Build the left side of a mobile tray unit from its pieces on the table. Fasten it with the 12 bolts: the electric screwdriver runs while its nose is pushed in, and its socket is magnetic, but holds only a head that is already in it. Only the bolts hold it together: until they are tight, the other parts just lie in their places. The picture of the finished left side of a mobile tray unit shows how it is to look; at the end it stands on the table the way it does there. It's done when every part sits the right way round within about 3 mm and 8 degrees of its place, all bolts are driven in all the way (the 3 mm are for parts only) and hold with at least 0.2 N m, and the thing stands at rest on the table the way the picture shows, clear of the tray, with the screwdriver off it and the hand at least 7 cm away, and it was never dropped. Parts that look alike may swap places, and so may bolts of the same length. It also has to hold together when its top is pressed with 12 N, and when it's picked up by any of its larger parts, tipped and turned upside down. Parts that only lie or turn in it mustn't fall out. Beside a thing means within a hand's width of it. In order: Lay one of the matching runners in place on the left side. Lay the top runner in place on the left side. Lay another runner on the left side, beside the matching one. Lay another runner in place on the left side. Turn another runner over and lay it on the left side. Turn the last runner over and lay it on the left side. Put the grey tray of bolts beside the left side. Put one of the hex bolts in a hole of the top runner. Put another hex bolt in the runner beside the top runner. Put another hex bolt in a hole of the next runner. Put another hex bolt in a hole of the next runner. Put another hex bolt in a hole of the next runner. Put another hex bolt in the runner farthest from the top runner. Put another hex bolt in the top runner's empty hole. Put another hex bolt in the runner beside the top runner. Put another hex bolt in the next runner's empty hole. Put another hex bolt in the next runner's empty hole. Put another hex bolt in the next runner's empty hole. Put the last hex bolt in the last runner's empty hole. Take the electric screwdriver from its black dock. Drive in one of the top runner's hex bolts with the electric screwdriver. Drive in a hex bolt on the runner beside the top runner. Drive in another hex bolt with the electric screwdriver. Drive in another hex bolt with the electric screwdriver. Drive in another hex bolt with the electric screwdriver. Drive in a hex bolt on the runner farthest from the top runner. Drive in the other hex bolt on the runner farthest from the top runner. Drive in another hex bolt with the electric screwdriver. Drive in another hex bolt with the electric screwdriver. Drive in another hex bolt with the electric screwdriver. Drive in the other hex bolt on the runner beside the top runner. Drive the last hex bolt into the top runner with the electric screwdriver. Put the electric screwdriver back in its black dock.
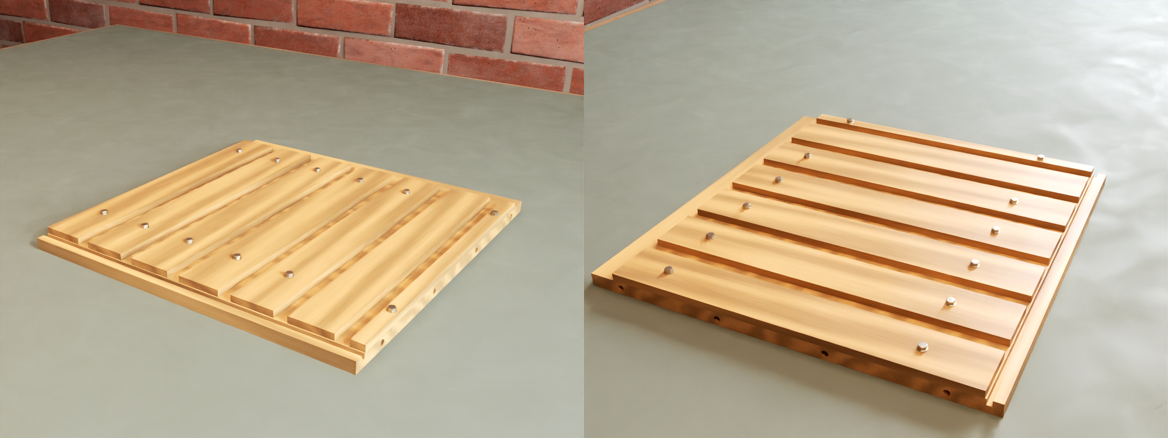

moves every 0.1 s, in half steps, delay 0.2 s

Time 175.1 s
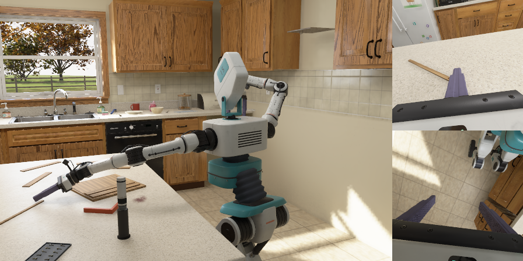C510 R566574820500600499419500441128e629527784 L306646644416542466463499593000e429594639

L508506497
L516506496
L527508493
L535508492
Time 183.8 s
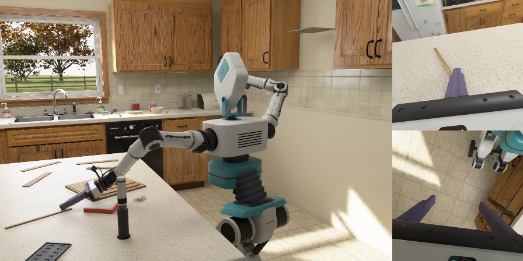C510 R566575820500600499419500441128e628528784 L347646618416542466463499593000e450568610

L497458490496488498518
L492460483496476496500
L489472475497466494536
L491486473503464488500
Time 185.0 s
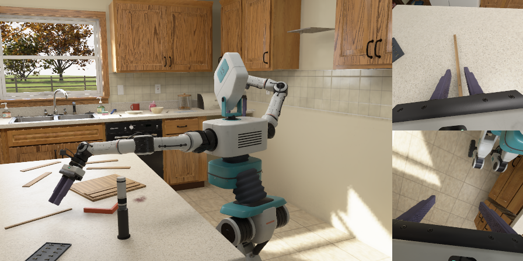C510 R566574820500600499419500441128e629528784 L343637609463582457427503569038e440577619

L498500500517502490500
L500500500507500495500
L500500498502500498500
hold
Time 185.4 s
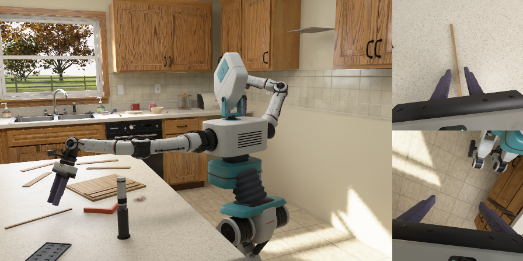C510 R566574820500600499419500441128e629528784 L342638609471591470428500569038e437581623

hold
hold
hold
hold
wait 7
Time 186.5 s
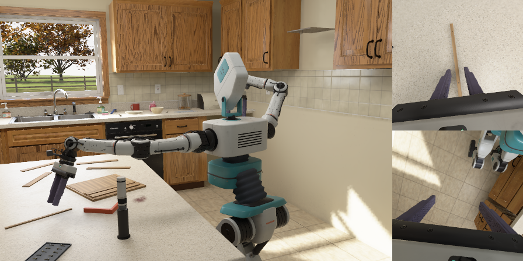C510 R566574820500600499419500441128e628528784 L342637608471591470428500570038e437581623

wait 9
L500506500
L500514498
L502526498
L502536496500502502500
L502538496
L502532498
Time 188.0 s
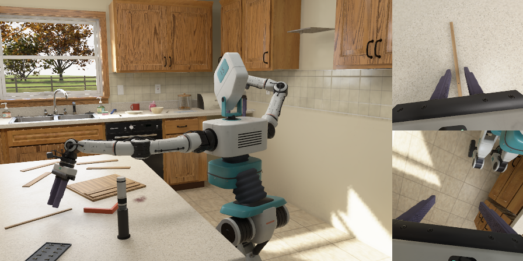C510 R566574820500600499419500441128e628528784 L342642608471591470428500570038e437580622

L500522500
L500514500
L500508500
hold
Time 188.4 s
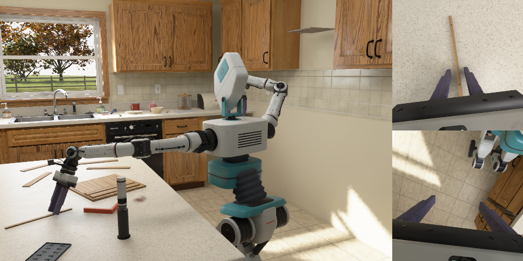C510 R566574820500600499419500441128e628528784 L342648608470591470429499570038e438580622

L500508500
L500508500500500500462
hold
hold
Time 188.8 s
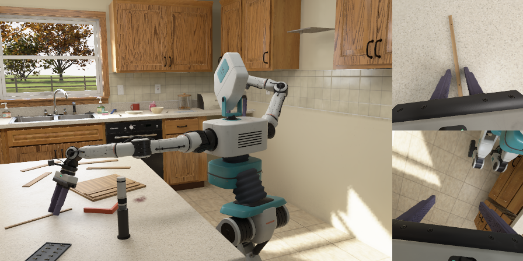C510 R566575820500600499419499441128e629528784 L343648608469590470429499570038e438580622

hold
hold
hold
hold
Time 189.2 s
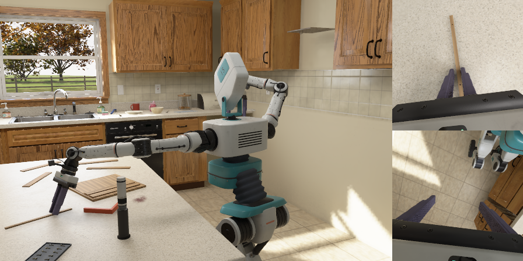C510 R566575820500600499420499441128e629528784 L343648607470590470429499570010e438580621

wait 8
L495504505
L495496505
L496478504
L500450500498502502500
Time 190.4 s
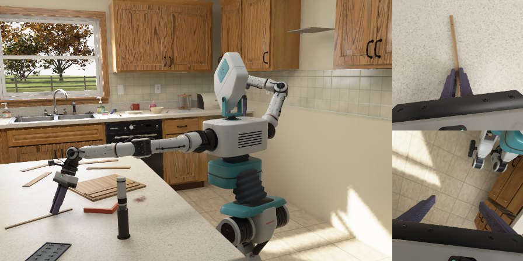C510 R566575820500600499419500441128e629528784 L343648607470590470429500570010e438580622

L504432502493504507500
L505426507486508516500e536470462
L508426513479512527500
L510432517475518531500
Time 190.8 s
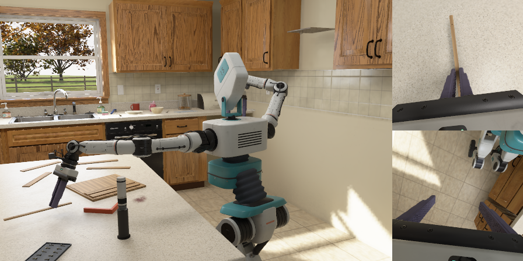C510 R566574820500600499419500441128e629527784 L343636608465588467431499572010e442576617

L512438521472522534500
L513438525472524534500
L513442527471528532500
L513446527469530530500
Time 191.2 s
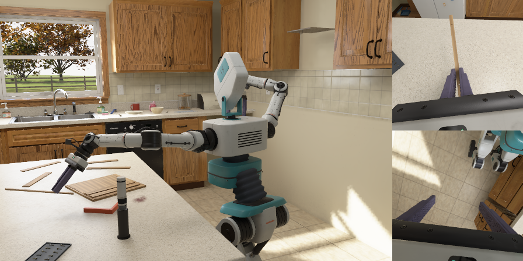C510 R566575820500600499419500441128e629527784 L345621612440568458442499581010e455566607

L511452527471532528500
L511462529471534526500
L514472531471536524500
L514482531470536522500e540502481
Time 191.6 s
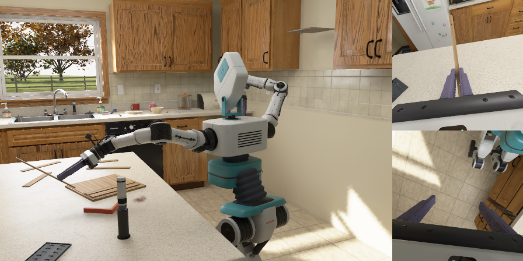C510 R566574820500600499419500441128e629527784 L348609618417542463462508592010e465559603

L516490532472538519500
L516492534472540517500
L518494534472542515500
L518496534471542513500
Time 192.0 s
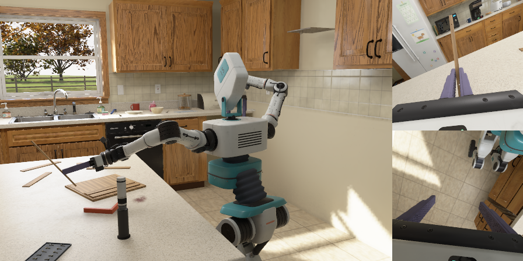C510 R566574820500600499419500441128e628528784 L352606625404521482487525596010e474560599

L520496536471544511500
L520498536471544507500
L522500536472544503500
L525500537472544501500
